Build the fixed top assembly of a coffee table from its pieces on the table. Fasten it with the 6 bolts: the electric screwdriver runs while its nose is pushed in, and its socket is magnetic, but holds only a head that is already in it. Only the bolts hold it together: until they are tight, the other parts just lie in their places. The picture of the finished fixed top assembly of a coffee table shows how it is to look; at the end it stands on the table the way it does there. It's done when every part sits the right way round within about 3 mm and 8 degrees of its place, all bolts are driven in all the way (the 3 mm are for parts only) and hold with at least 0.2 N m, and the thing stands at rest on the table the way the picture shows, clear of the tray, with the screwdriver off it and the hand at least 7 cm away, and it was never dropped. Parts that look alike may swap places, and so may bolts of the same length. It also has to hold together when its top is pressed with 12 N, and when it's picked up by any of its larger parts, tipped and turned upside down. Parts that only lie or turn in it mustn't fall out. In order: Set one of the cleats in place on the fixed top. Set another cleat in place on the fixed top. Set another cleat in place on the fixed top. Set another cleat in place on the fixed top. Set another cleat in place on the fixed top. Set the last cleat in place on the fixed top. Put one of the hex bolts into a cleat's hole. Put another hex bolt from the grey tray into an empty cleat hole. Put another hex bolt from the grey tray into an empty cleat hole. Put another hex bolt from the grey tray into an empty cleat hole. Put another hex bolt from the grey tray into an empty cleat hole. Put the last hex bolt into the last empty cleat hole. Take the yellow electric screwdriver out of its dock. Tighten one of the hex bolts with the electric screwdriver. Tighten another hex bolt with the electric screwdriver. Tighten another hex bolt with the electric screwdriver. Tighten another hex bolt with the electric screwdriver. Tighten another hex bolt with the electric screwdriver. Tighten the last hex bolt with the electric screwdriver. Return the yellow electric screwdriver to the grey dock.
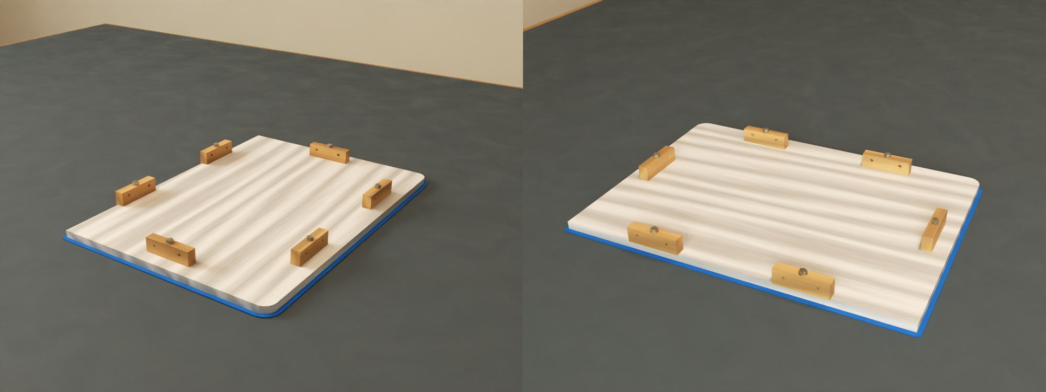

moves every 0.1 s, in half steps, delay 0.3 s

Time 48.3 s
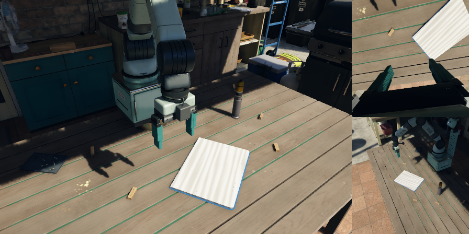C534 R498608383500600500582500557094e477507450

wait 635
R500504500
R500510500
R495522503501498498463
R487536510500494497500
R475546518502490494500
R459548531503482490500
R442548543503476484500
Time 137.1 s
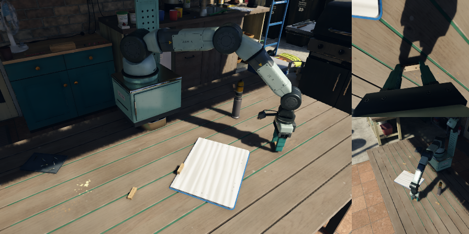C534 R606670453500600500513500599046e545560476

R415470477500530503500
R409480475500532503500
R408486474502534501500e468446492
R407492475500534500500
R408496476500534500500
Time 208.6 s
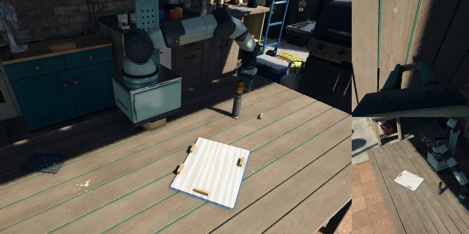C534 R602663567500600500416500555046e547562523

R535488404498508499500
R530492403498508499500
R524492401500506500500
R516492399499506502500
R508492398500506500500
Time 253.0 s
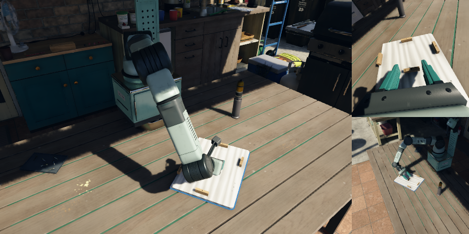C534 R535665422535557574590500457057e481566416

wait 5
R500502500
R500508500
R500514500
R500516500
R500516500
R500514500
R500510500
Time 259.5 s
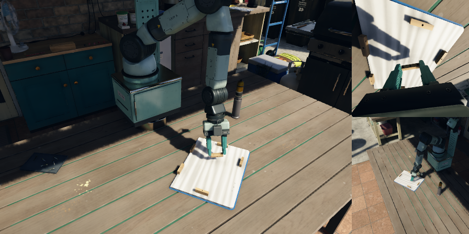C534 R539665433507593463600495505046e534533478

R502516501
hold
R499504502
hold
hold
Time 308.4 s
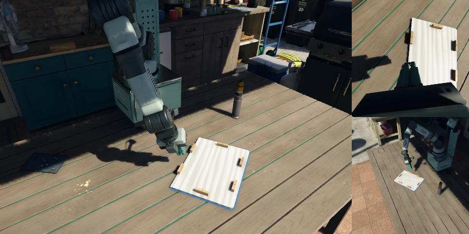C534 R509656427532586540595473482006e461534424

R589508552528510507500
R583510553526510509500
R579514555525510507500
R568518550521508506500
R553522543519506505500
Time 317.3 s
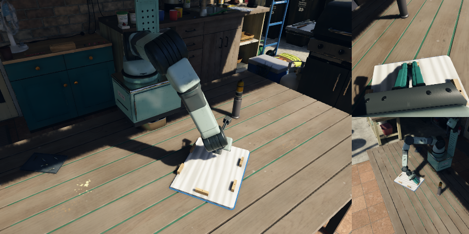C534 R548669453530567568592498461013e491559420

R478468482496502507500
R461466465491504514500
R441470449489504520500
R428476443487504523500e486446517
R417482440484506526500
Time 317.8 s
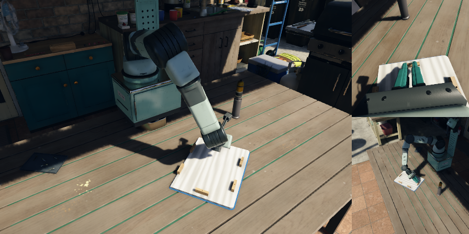C534 R543663448527571565591503460013e490550423

R412486441483508527500
R409488444484508526500
R405492445484508526500
R403492449484508526500
R402494453484508526500
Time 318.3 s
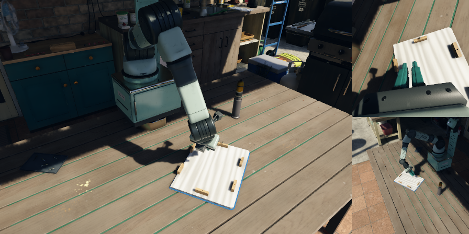C534 R524658434515583554587515453013e487536428

R399496456481508526500
R399498459480508525500
R397498462481508523500
R397498468482508522500
R396498472482508522500
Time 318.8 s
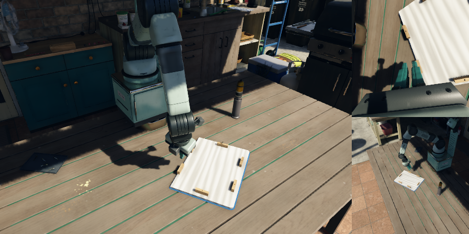C534 R497656420498592539578526443013e485529432

R395500476481508523500
R390500480481508523500
R392500484481508520500
R391500485478508521500
R391502491478508521500
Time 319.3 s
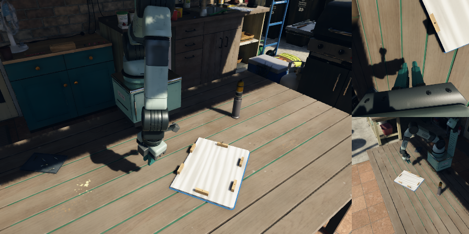C534 R469656412482596523568529432013e484526433

R391502494479508519500
R392504499479508519500
R394506503479508519500
R391506509479510519500
R395506512478508518500
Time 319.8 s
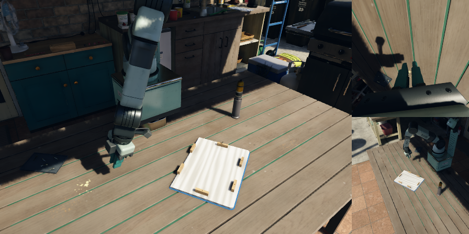C534 R439656408467594507557526422013e482528431

R392508515475508518500
R394508519476508517500
R399510523478508518500e473552467
R398512527478508518500
R403516529477506515500e458564466
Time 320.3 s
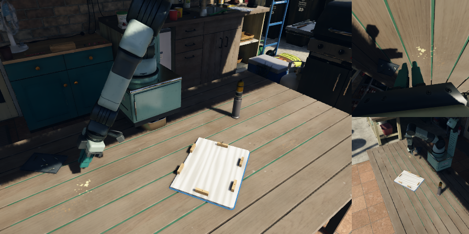C534 R410658411452587491546517413013e477537425

R412520529477506515500
R431526524483504512500
R449530521486502507500
R473528511492502504500
R488524505
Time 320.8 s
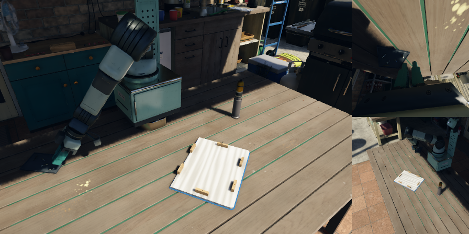C534 R384662417439576477539504408013e466554416

R497514500499500502500
hold
hold
hold
hold
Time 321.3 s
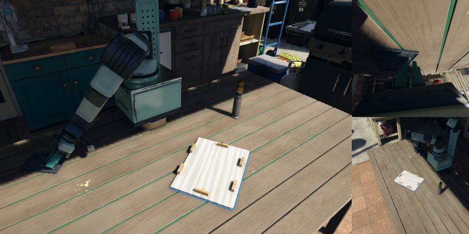C534 R379668419437573474538500408013e462561414

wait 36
R500504500
R500508500500498500500
R500512500
R500512500500498500500
R500512500
R500512500
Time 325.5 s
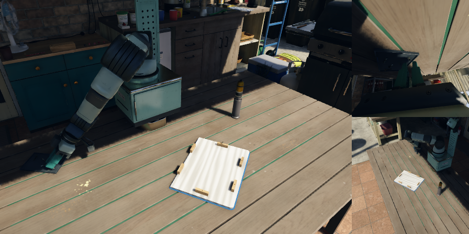C534 R379669419437573474539500408013e462562414

R500510500
hold
R500502500
R500500500500500500487
hold
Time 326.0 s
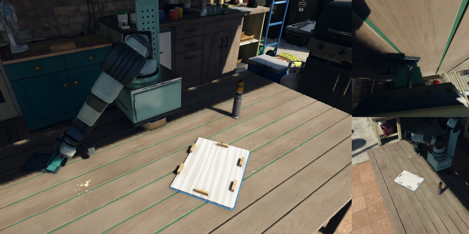C534 R379672419437573473539500408013e462565413

hold
hold
hold
hold
hold
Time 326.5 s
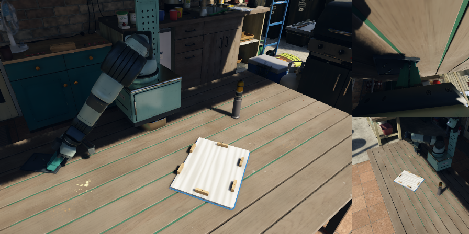C534 R379672419437573473539500408006e462565413

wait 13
R502492501
R504482498
R514470493498500496500
R527464486498502490500
R549464475496504486500
R568468465495506481500
R584474460495506478500
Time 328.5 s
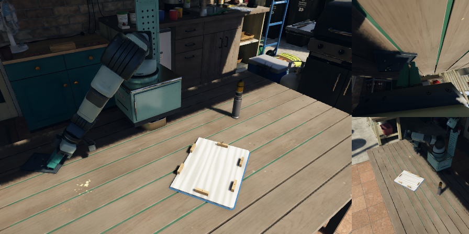C534 R382666418440575473539498408006e462556415

R597478458495508475500
R601484462493508474500
R599488465493508474500
R601490469495508475500
R605490470496508473500
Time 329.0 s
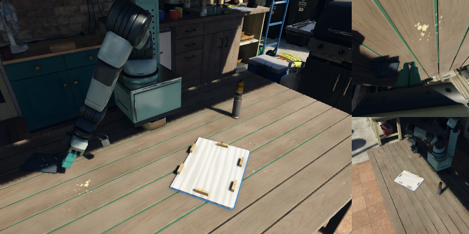C534 R406659408455585472531486406006e467536424

R604492474496508473500
R606494478496510473500
R608494482496510473500
R606496484497508475500
R607496487497508475500
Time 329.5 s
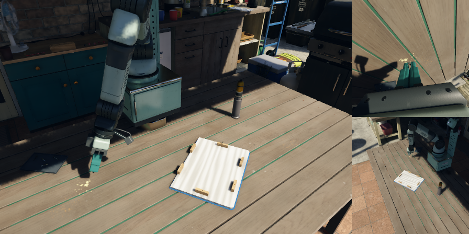C534 R434657401474592472518476405006e470524431

R609496491497510475500
R606496497497510475500
R609498499500508474500
R610500505500508474500
R610500508500510474500e507500501
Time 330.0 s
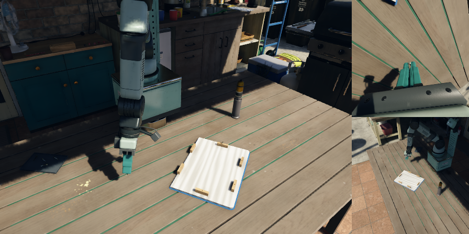C534 R463655399493595471503471404006e471520435

R609500509500510474500
R606500512500508474500
R605502517500508474500
R603502520502508476500
R603502522502510476500
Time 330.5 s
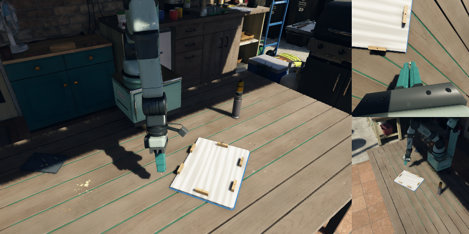C534 R493655402513595472489473404006e473521435

R605502527503510474500
R604504531503508474500
R604504534503508474500
R602506537503508474500e512540476
R598508539505508475500
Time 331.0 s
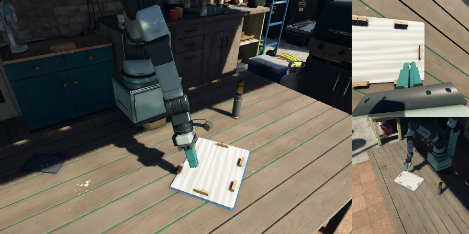C534 R521656409532591472475480405006e474526431

R597508543505508475500
R596510547506508474500
R588514547505506475500
R575518541505506478500
R557522534504504483500
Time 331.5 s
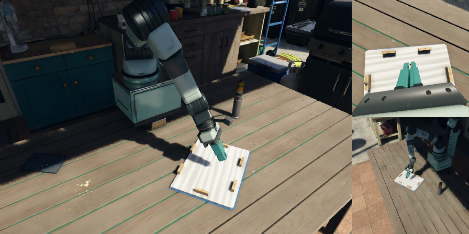C534 R550659422551581473463493407006e479539424

R541524526502502488500
R521524515501502493500
R506518505
R500510500
hold
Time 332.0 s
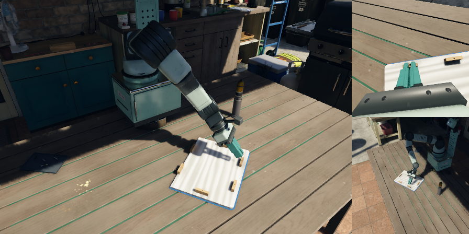C534 R562664429560576474460500408006e483555419

hold
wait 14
R500502500
R500504500
R500506500
hold
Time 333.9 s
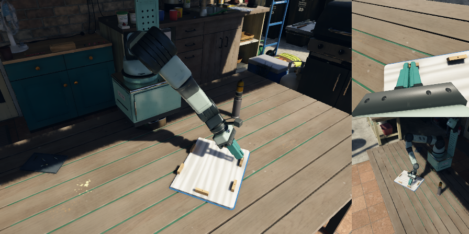C534 R562666429560576474460500408006e483557418

R500504500
hold
R500504500
hold
R500502500
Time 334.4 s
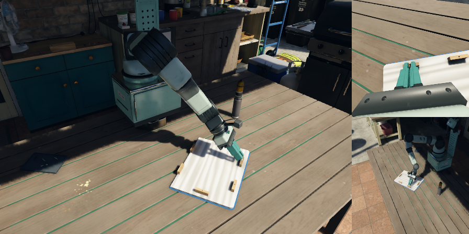C534 R562667429560576474460500408006e483558418

hold
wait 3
R500502500
R498504499
R498506499
R500508500
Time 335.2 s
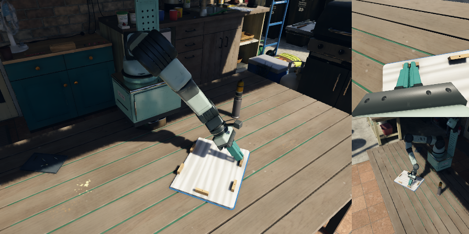C534 R562667429560576474460500408006e483559418

R502508501
hold
R501502498
R501502498
R500502500
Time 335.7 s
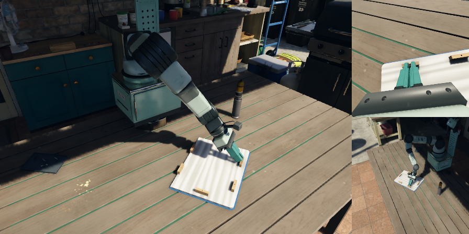C534 R562669429560576473460500409006e483561417

hold
hold
hold
hold
R500500500500500500514
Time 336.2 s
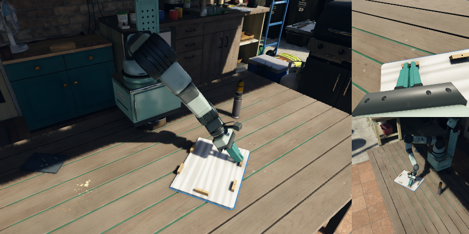C534 R562669429560576474460500408006e484561417

R500500500500500500507
hold
hold
hold
hold
hold
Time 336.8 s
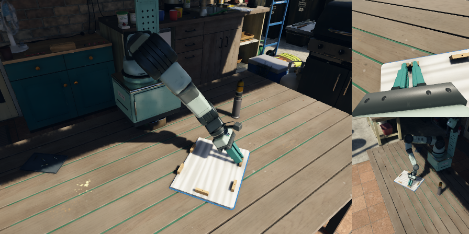C534 R562669429560576474460500408013e484561417

hold
hold
hold
hold
hold
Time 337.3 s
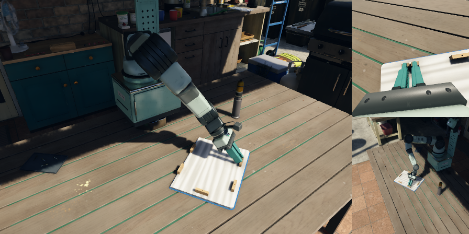C534 R562669429560576474460500408013e484561417

hold
hold
hold
hold
hold
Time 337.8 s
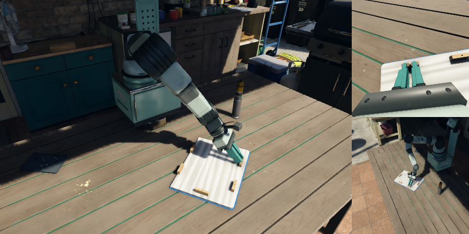C534 R562669429560576474460500408013e484561417

hold
hold
hold
hold
hold
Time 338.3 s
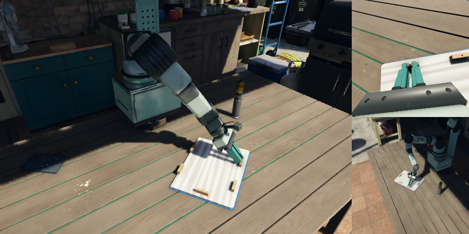C534 R562669429560576474460500408013e484561417

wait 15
R500498500
R498492499e505486504
R494482498
R482472490499498504500
R465468479498498509500
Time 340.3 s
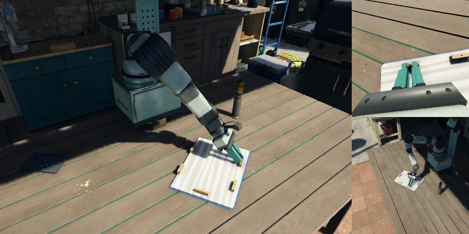C534 R562669429560576473460500408013e484560418

R443468466497496516500
R426472458498494522500
R413478455497494523500
R403484454495494525500
R396488456497492526500
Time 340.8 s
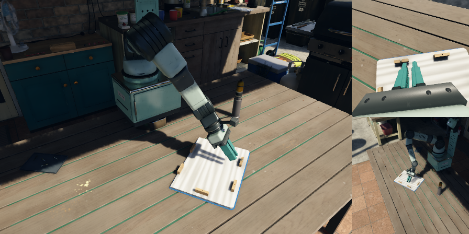C534 R550661422552581474463494407013e479544422

R395490458497492526500
R394494462498494524500
R393494464498494524500
R390494467500492526500
R391494472500492526500
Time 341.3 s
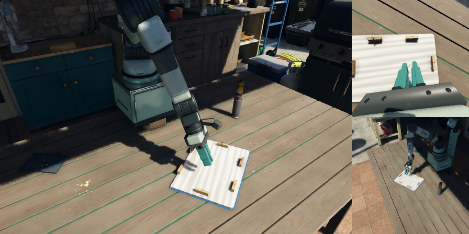C534 R523657410535590473472483406013e472529428

R393496477498492524500
R389498481500492526500
R391498485500492526500
R386496487500492526500
R388498491501492524500
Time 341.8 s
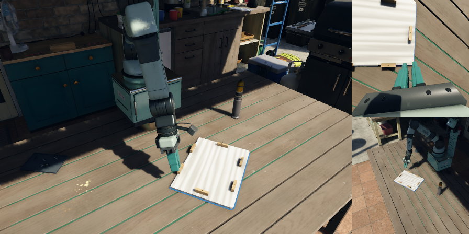C534 R490656402513596474485476404013e469522433

R386500494501492524500
R389500500501492524500
R385500504501492527500
R388502507503492525500
R391504509503492525500
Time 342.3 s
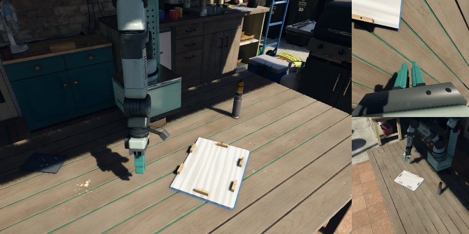C534 R462656400496597475497474403013e466520435

R388504514503492525500e504518485
R387502518504492524500
R393502521504494524500
R392504525504494527500
R393506529505492525500
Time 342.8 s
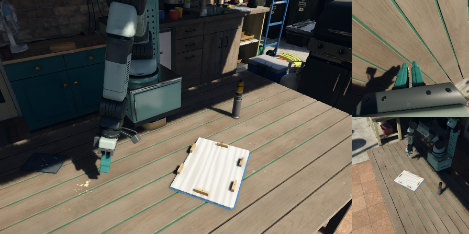C534 R432656402476594476510477403013e465523432

R397506532505492525500
R396506536505492525500
R396508539505492525500
R398510543507494526500
R399514547507494526500e488572464
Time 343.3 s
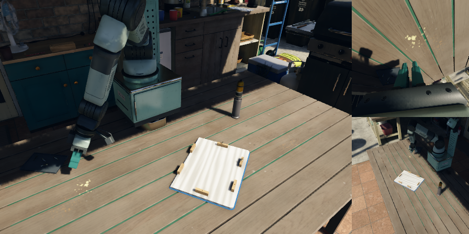C534 R402657410456587477522485403013e462532425

R408516546507494524500
R420520543506494521500
R437526536506496518500
R458530525504498514500
R479528513
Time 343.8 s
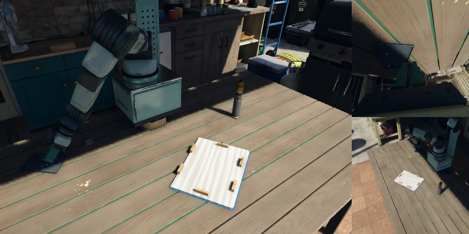C534 R376661421440577479529497404013e456550417

R493520505
R499510502
hold
hold
hold
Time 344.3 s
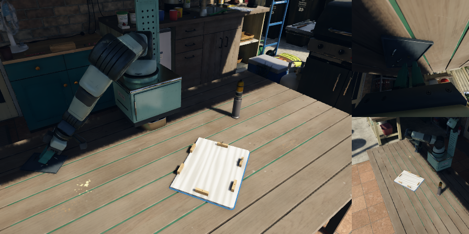C534 R370667425435573479530500405013e454561414

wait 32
R500502500
R500506500500498500500
R500510500
R500514500500498500500
R500514500
R500512500
R500510500e504514498
